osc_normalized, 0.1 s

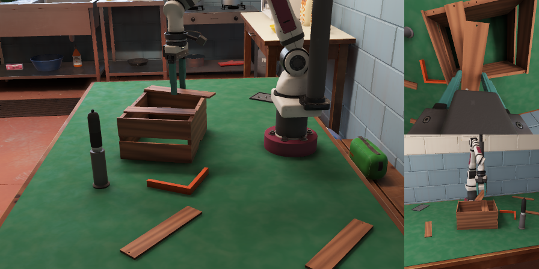R 359 -9 967, 0 1 -100, -46 -89 -1, 46. Camera 329 1348 1376, -3 -92 -39, -100 4 -2

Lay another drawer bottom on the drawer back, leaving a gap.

[0.045, -0.134, -0.038, 0.002, -0.002, 0.085, 0.05]
